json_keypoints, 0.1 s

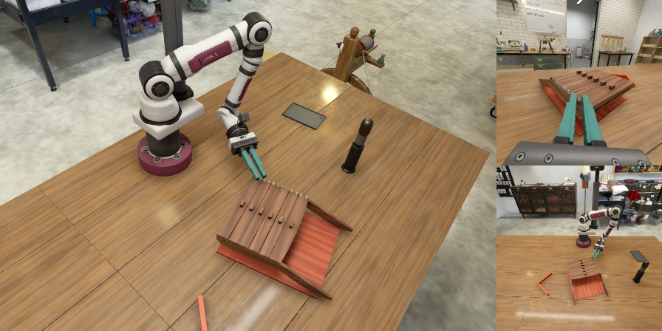R 312 92 88, 90 -40 -18, -41 -91 -3, 10. Camera 682 -484 829, -41 56 -72, 75 65 8
{"arm": {"points": [203.7, 139.4, 109.2, 317.9, 105.6, 88.2, 305.7, 78.2, 87.1]}}

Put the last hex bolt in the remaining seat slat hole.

{"arm": {"points": [202.6, 140.2, 110.4, 316.7, 106.4, 89.2, 304.5, 79.0, 88.2]}}
